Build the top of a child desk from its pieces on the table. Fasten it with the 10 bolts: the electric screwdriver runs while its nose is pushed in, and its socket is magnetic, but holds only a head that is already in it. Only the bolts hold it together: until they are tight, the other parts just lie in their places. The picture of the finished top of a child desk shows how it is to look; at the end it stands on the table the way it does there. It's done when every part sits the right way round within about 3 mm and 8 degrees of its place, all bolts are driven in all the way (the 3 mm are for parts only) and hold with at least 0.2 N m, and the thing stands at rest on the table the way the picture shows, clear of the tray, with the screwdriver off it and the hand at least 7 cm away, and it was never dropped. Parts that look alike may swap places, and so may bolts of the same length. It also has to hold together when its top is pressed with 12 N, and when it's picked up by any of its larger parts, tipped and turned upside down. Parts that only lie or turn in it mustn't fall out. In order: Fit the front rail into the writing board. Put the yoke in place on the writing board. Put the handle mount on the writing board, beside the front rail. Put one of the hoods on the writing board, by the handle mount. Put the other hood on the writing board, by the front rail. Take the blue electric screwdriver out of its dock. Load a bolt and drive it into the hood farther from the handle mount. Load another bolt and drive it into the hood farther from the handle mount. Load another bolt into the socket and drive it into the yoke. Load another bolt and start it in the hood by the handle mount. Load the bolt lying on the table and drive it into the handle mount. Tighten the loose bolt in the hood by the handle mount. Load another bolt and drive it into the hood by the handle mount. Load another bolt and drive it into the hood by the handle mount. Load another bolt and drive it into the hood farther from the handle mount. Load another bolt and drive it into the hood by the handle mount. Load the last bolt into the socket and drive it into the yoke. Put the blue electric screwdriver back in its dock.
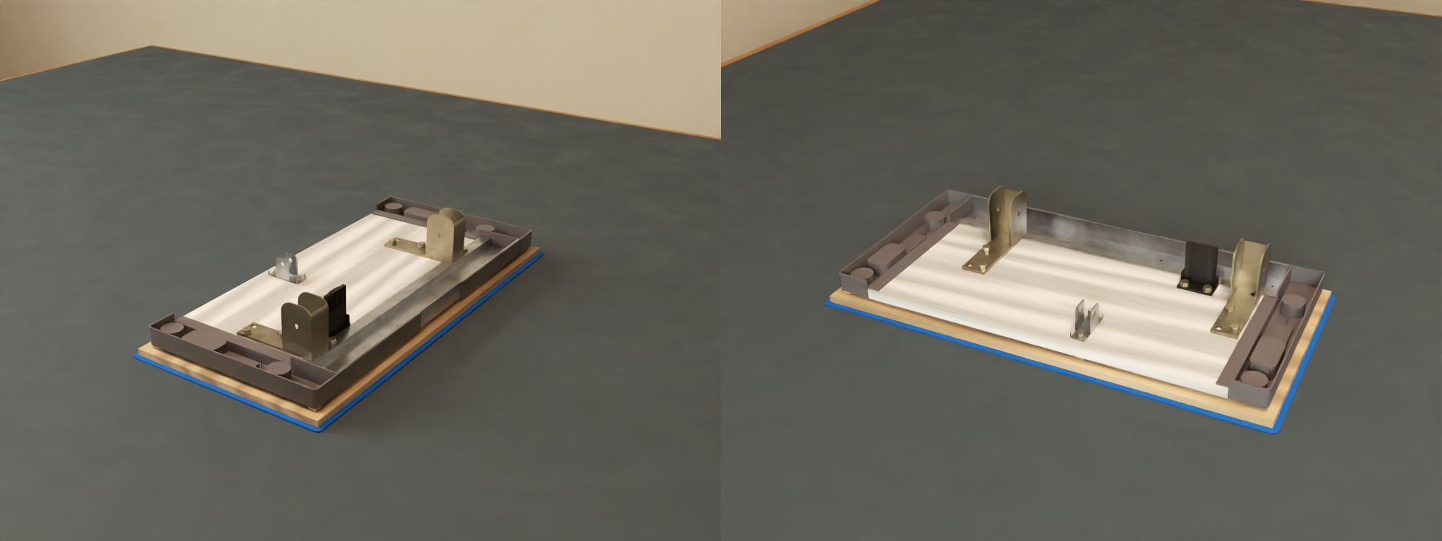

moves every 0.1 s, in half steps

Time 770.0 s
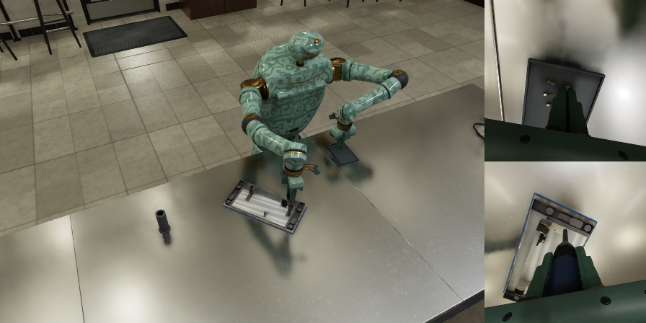C543 R538767478500600500517500401029e503727539 L611801586500600500595500532002e673725617

R499506502 L497484497501494503500
R499510502 L493482490501486507500
R500512500 L490482478503472512500
R500510500 L489484466507458519500
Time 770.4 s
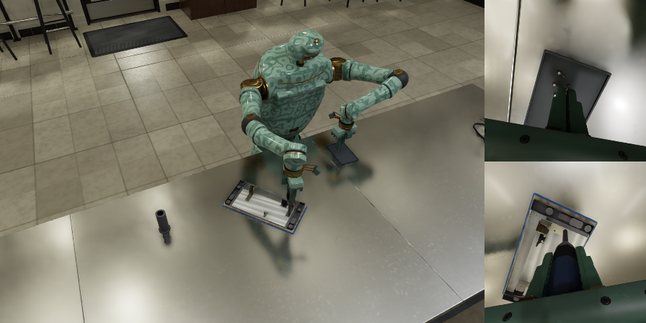C543 R538768478500600500517500401029e502728539 L610798582493600502588505547002e674725618

R500510500 L486488454506448525500
L483490446507442529500
L480492443508440530500
L479494440508438530500
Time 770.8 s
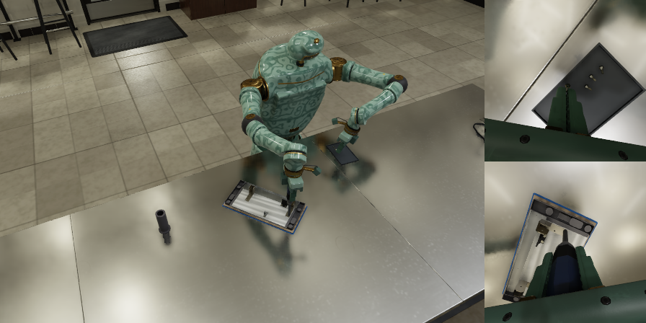C543 R538768478500600500517500401029e503728539 L606796571472596501557516581002e675733619

L480494438507436529500
L481492441507436529500
L481490441507436529500
L481490439507438529500
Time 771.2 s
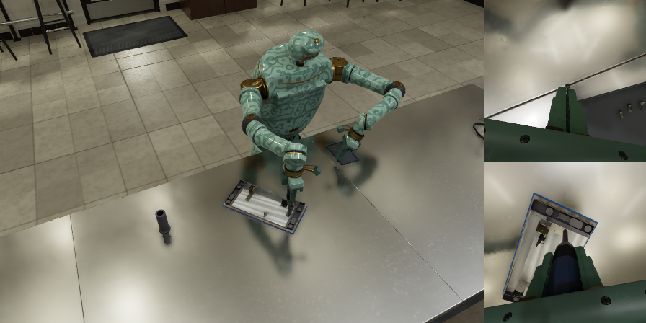C543 R538769478500600500517500401029e503728539 L602794557454588488509518598002e675741619

L482490437506438531500
L482488437507438529500
L482488437507436529500
L485490441505440528500
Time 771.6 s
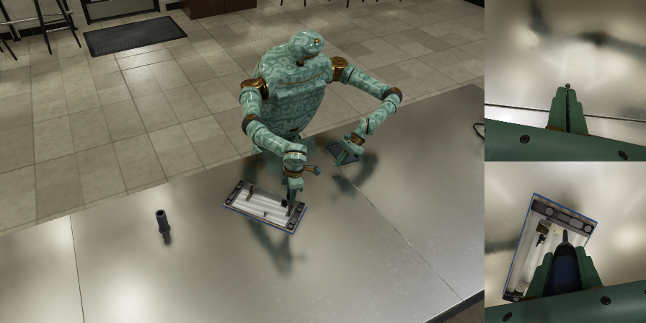C543 R538769478500600500517500401029e503728539 L599792544446578469460508591002e673749618

L489490447505448524500
L491490457505460518500
L491492472501476512500
L493492486499486506500
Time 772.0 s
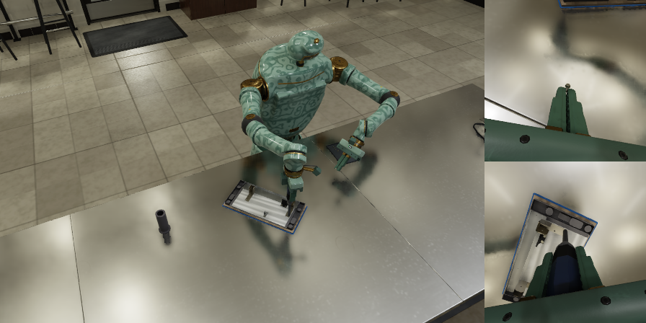C543 R538769478500600500517500401029e503728539 L597791536446573457437499578002e671753616

L495494496
hold
hold
hold
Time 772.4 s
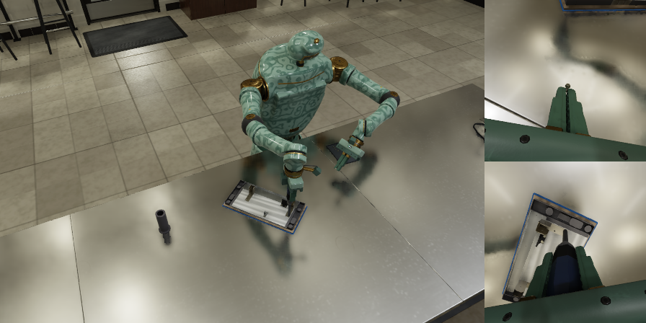C543 R538769478500600500517500401029e503728539 L597790535447572456436499577002e671753616

hold
hold
R499508502
hold
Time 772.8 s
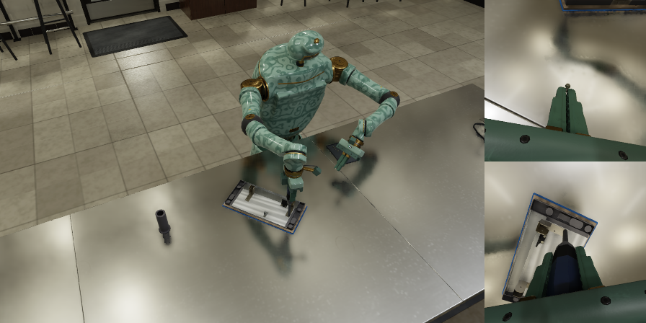C543 R538769478500600500517500401029e502728539 L597790535447572456436499577002e671753616

hold
R500508500
L500500500
R500510500
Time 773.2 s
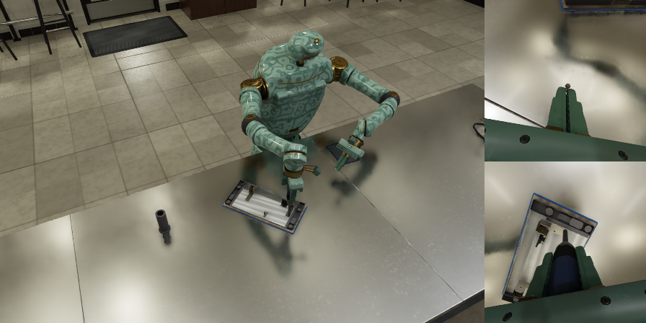C543 R538769478500600500517500401029e502728539 L597790535447572456436499577002e671753616

hold
hold
hold
hold
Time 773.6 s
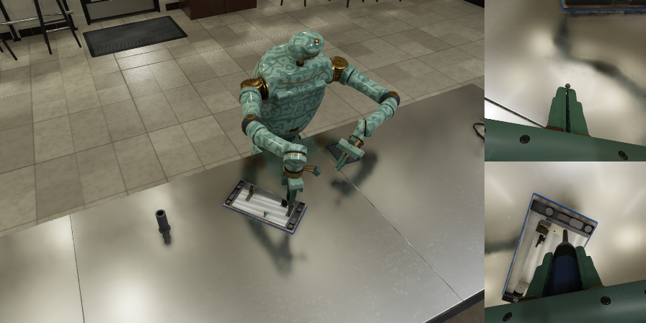C543 R538769478500600500517500401029e502728539 L597790535447572456436499577002e671753616

hold
hold
hold
hold
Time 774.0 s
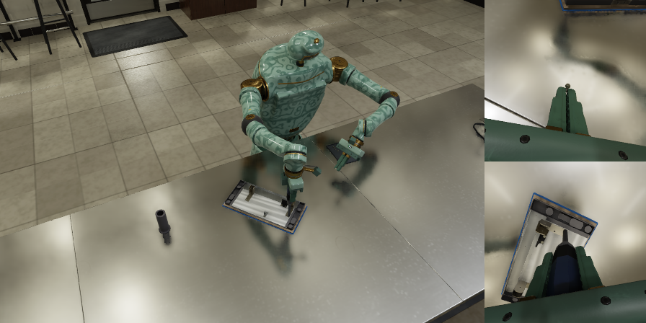C543 R539769478500600500518500402029e502728539 L597790535447572456436499577002e671753616

R499508502500502500500
hold
hold
hold
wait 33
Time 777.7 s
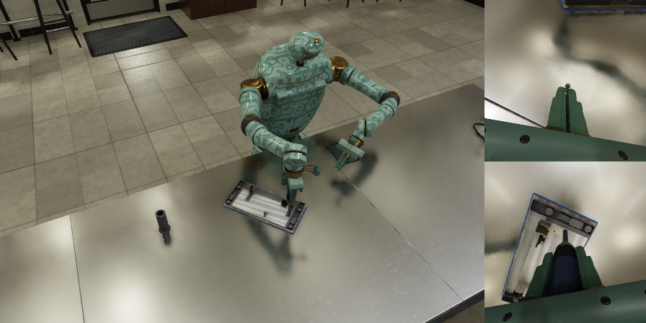C543 R539769478500600500517500401029e502728539 L597790535447572456436499577002e671753616

hold
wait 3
R500506500
R500502500
R501496503
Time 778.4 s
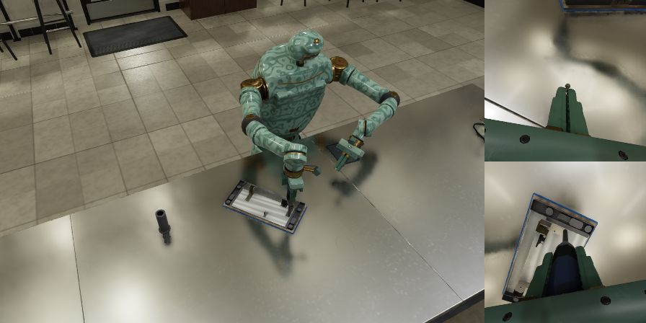C543 R539769478499600500517500401029e502728539 L597790535447572456436499577002e671753616

R499488502
R499476502
R499458502
R502448505
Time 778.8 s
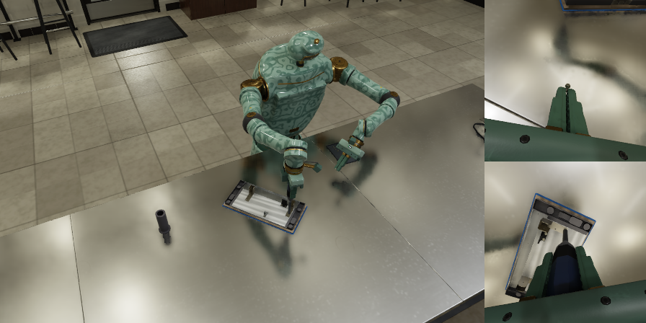C543 R538763478500600500517500401029e504725539 L597790535447572456436499577002e671753616

R506446507501500498500
R517452516502500495500
R531462529503500488500e485480504
R544478544506500483500 Le503494499
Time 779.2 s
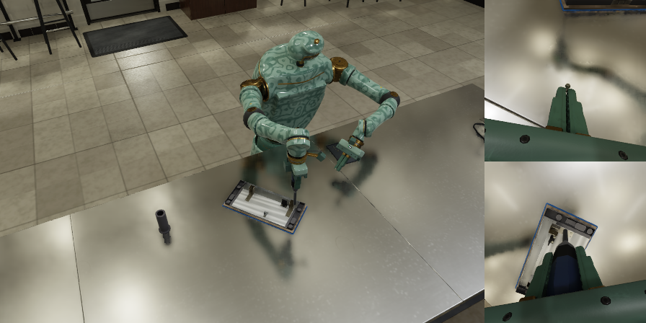C543 R544754482506600502517501401029e504720540 L597790535447572457436499577002e671753616

R555494558511500476500
R564502566514498473500
R569502571516498474500
R570502573520500476500
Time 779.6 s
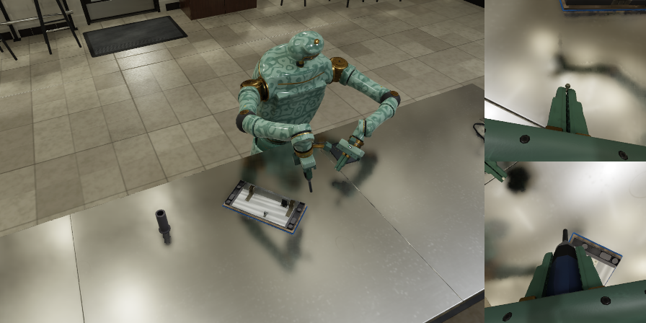C543 R558755496524596512518507402029e497723540 L597790535447572457436499577002e671752616

R568502572521500477500
R566504572521498479500
R568502572522498479500
R565502571523498482500
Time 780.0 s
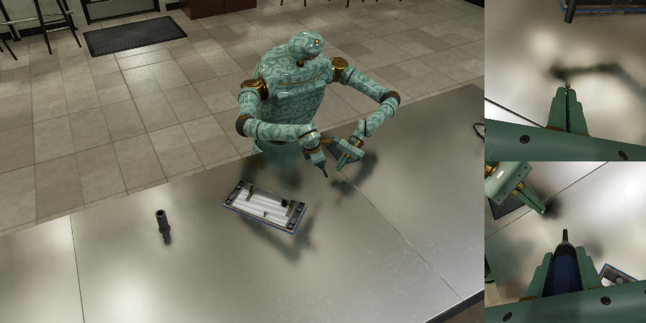C543 R573756512538589527521520404029e496728539 L597790535447572457436499577002e671752616

R555506564520498485500
R544510553516498490500
R531514538510500493500
R520514524506500496500
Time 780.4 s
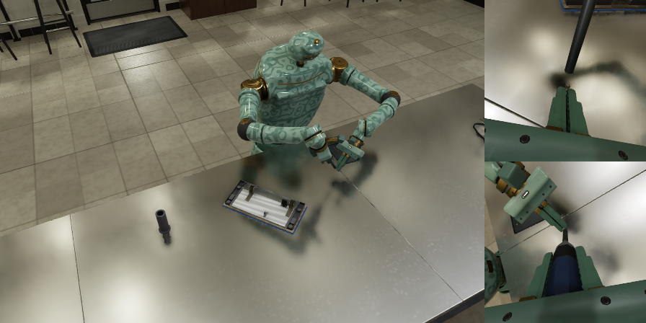C543 R582759522543583535523528407029e498732539 L597790535447572456436499577002e671752616

R508510512
R502504505
R501500503
hold
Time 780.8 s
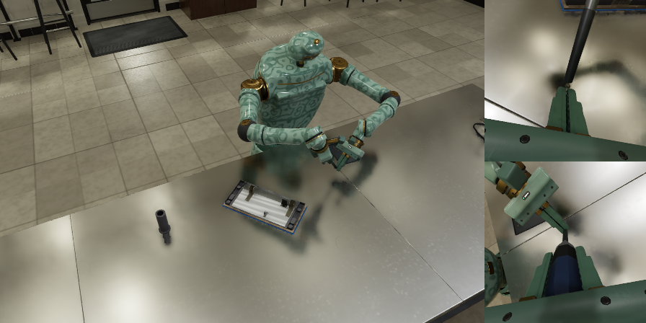C543 R582760522544582536523529407029e498734539 L597790535447572456436499577002e671752616

hold
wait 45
R499500502
R497504503
R497508503
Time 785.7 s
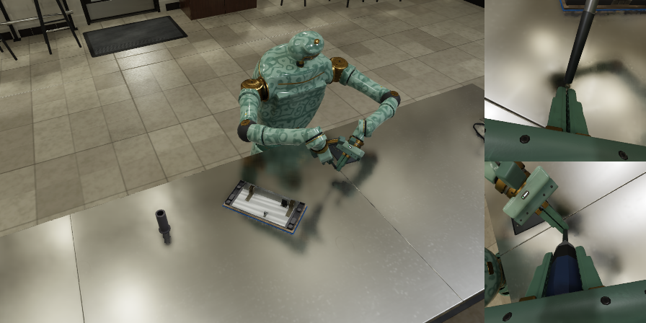C543 R582761523543582536523528407029e498734539 L597790535447572456436499577002e671752616

R500506504
R502504505497494497500
R500502504489480491500e500502500
R501500503480462482500 L499496502
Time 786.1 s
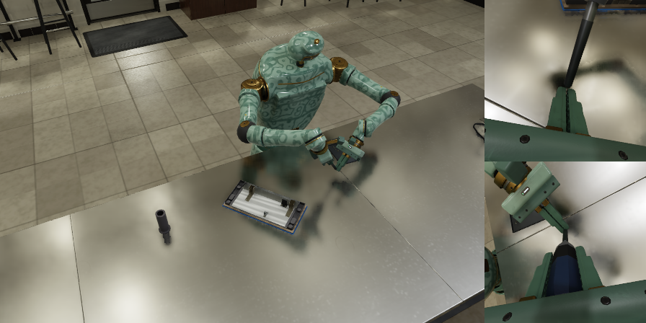C543 R582762523544582536531524408029e497735539 L597790535447573457436499577002e671752616

R501498503468440473500 L499496502
R501500503458424466500
R501500503454416462500
R501498503458424466500
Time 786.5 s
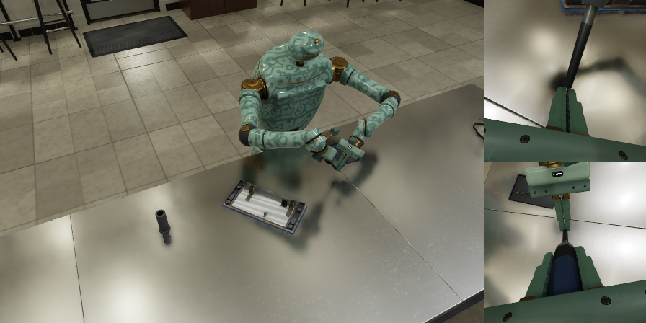C543 R583762523544582536571494429029e500741539 L597790535447573456436499577002e671752616

R501498503471446476500
R499498502491484491500
R499498502516534514500
R499498502537570530500
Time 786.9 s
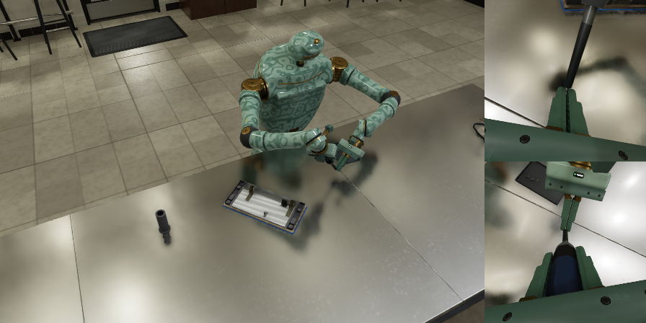C543 R583763524544582536582480446029e500742539 L597790535447573457436499577002e671752616

R502498501544582535500
R502498501544580535500
R499498502536570532500
R499498502525550522500
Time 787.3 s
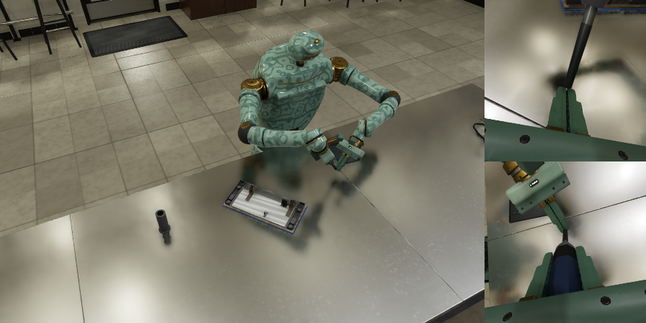C543 R583763523543582536538520410029e498736539 L597790535447573457436499577001e671752616

R499498502508514506500
R499500502495492496500
R501500503
hold
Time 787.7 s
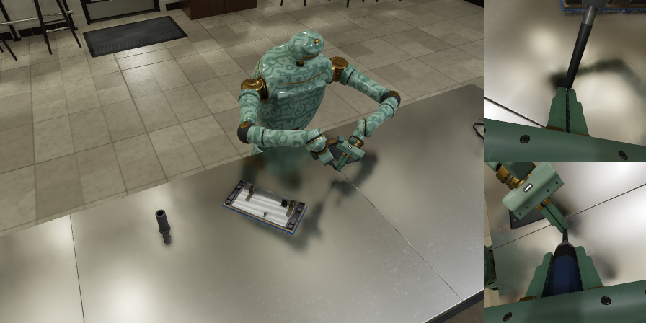C543 R583763523544582536534523409029e498736539 L597790535447573457436499577002e671752616

hold
hold
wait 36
L497498501500500500514
hold
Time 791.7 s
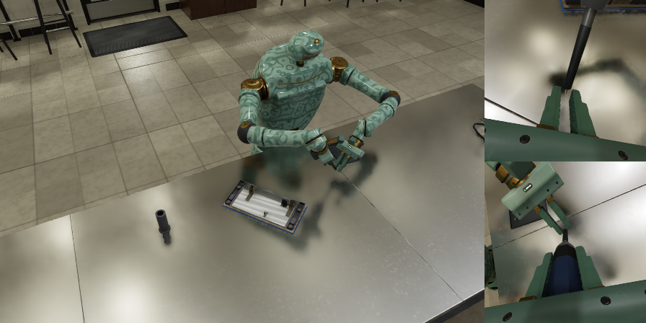C543 R583763523543582536534523409029e498736539 L596790535447573457436499577016e671752616

hold
hold
R498494499 L503498503
R496490498 L505494504
R490484493 L508490512501502498500
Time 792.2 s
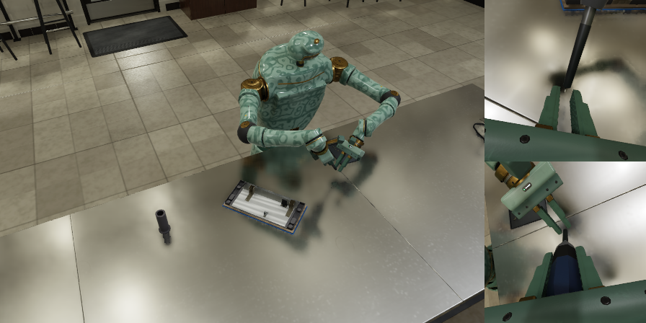C543 R583763523544582536534522409029e498736539 L597790535447573457436499577016e671752616

R481478485497500503500 L511488525501504494500
R468472473490500507500 L512490541504510486503
R455470462487500509500 L511496562511518476500
R438470448483500514500 L513502583516524465493
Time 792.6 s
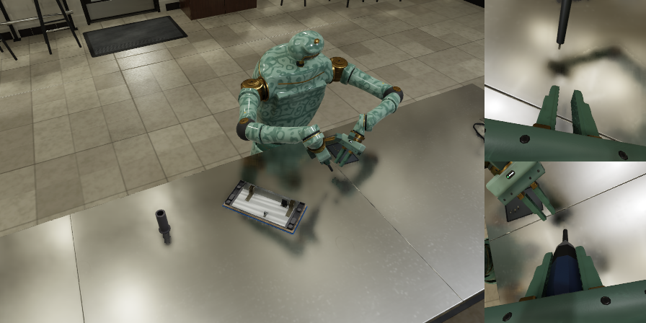C543 R578758519541585533533519408029e497731539 L599788542450577461441502580019e674746619

R428468437476500520500 L513508598519530458500
R423468432475502522500 L513512602523534453500
R422468430474502523500 L515512608524536452500
R423468428472502523500 L511512603521534453500
